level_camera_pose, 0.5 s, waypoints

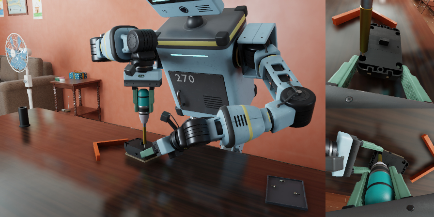R -61 231 914, 1 100 2, -99 0 15, 35. L -34 382 932, -63 50 60, 69 0 72, 75. Base. Camera 414, 0 25 97, 100 1 0
R485558478501600502401500515035 L492595483437550560569500572075 B500500500

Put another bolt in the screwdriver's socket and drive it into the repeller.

R485558479500600502401500515000 L492595483437550560569500572065
